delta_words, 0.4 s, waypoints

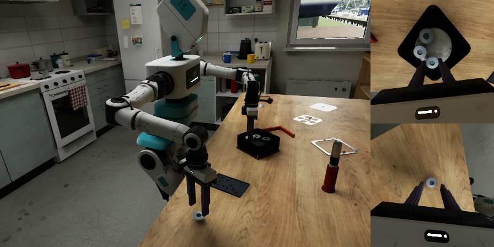R 16 592 680, 0 100 1, -62 -1 79, 56. L 303 581 1172, 0 100 0, -12 0 -99, 41. Base. Camera 650, -2 39 92, 100 5 0

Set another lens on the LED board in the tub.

R down 8 near 2 tipnear 1 L right 0 close 10 B500500500
